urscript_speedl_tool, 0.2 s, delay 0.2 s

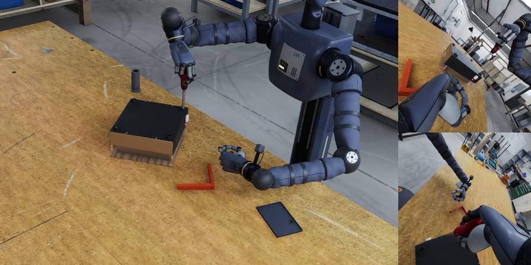R 1 852 1653, -5 99 9, 55 10 -83, 22, tips 16 29 123, 24 66 125, 6 66 124, -10 43 56, -22 42 51. L 183 1048 1509, 5 14 99, 100 -1 -5, 0, tips 18 -39 106, 19 -51 108, 7 -45 63, -10 -43 56, -22 -42 51. Base. Camera 1152, 4 55 84, 100 -6 0

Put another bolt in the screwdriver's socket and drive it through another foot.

speedl(in_tool([0.080, 0.186, -0.016, 0.03, -0.04, -0.26]), a=5) # right
rq_move(236) # right
set_thumb([0.000, 0.000, 0.000]) # right
set_index([0.000, 0.000, 0.000]) # right
set_middle([0.000, 0.000, 0.000]) # right
set_ring([0.000, 0.000, 0.000]) # right
set_little([0.000, 0.000, 0.000]) # right
speedl(in_tool([0.047, -0.088, 0.127, -0.02, 0.52, 0.03]), a=5) # left
rq_move(255) # left
set_thumb([0.000, 0.000, 0.000]) # left
set_index([0.000, 0.000, 0.000]) # left
set_middle([0.000, 0.000, 0.000]) # left
set_ring([0.000, 0.000, 0.000]) # left
set_little([0.000, 0.000, 0.000]) # left
set_base([0.000, 0.000, 0.00])
